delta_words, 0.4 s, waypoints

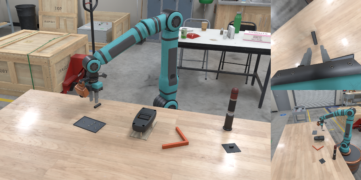R -235 729 1332, 0 100 0, 84 0 -55, 30. Camera 787, 1 44 90, 100 -1 0

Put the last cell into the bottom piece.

R right 1 down 39 tipaway 0
